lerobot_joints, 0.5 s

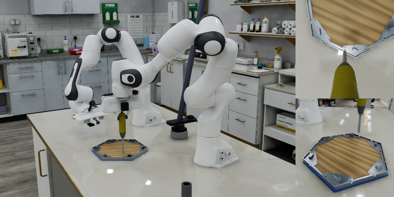R joints -32 27 26 141 63 70 19, 429 -212 106, -20 94 -26, 98 21 0, 2. L joints -83 30 112 148 -35 49 -35, 419 137 224, 0 -2 -100, -100 4 0, 34. Camera 1062 1659 707, -45 -86 -23, -89 46 -2
{"right_j1.pos": -31.8, "right_j2.pos": 26.6, "right_j3.pos": 26.4, "right_j4.pos": 141.4, "right_j5.pos": 63.1, "right_j6.pos": 70.4, "right_j7.pos": 18.7, "right_grip.pos": 2, "left_j1.pos": -82.5, "left_j2.pos": 29.7, "left_j3.pos": 112.4, "left_j4.pos": 148.4, "left_j5.pos": -35.4, "left_j6.pos": 49.0, "left_j7.pos": -34.7, "left_grip.pos": 42}

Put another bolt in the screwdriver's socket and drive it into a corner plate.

{"right_j1.pos": -31.8, "right_j2.pos": 26.5, "right_j3.pos": 26.4, "right_j4.pos": 141.4, "right_j5.pos": 63.1, "right_j6.pos": 70.3, "right_j7.pos": 18.7, "right_grip.pos": 0, "left_j1.pos": -82.8, "left_j2.pos": 30.4, "left_j3.pos": 113.4, "left_j4.pos": 147.8, "left_j5.pos": -35.1, "left_j6.pos": 50.4, "left_j7.pos": -34.5, "left_grip.pos": 34}
